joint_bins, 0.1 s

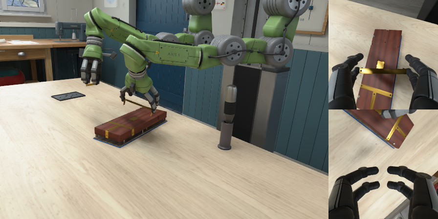R joints 17 -9 82 40 63 -127 -20, 566 -273 169, 26 23 -94, 55 76 34, 16, tips 18 -16 130, 18 16 130, -18 16 130, -18 -16 131. L joints -26 7 71 18 82 -132 16, 434 -125 121, -39 -42 -82, -48 85 -21, 97, tips 19 59 148, 18 -54 149, -18 -65 148, -18 64 147. Torso joints 674. Base. Camera 1007 680 423, -62 -72 -32, -77 64 5

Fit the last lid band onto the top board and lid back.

130 131 127 126 126 127 128 32 128 128 128 128 128 128 128 128 128 128 128 128 123 131 126 126 125 127 130 196 128 128 128 128 128 128 128 128 128 128 128 128 128 128 128 128
